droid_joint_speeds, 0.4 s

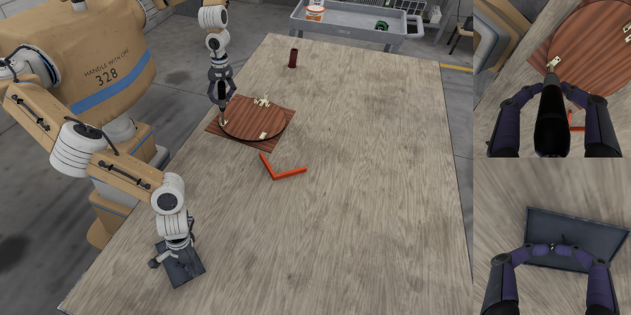R joints 88 24 -128 46 -57 23 -31, 496 -377 1, 1 1 -100, -88 48 0, 8, tips 0 -13 130, 0 12 130. L joints 119 26 -123 119 -60 10 43, 355 212 146, 4 -1 -100, 71 71 2, 23, tips 0 20 145, 0 -20 146. Torso joints 475. Base. Camera 762 -677 824, -25 65 -71, 93 37 1

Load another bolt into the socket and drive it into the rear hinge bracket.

[-0.01, -0.02, -0.01, -0.04, 0.00, 0.03, -0.01, 0.91, 0.000, -0.005, 0.003, 0.000, 0.002, 0.003, 0.00, 0.00, 0.00, 0.00, 0.00, 0.01, 0.00, 0.93, 0.000, 0.000, 0.000, 0.000, 0.000, 0.000, 0.000, 0.000, 0.000, 0.000]
